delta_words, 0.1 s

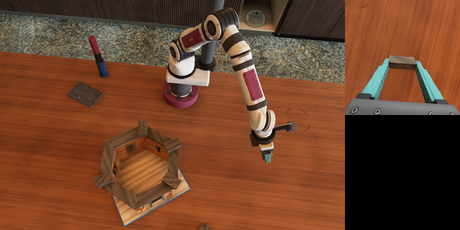R 335 792 345, 35 94 3, 4 1 -100, 55. Camera 936, 0 85 53, 100 0 0

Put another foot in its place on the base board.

R left 51 up 16 near 19 tipleft 7 close 10
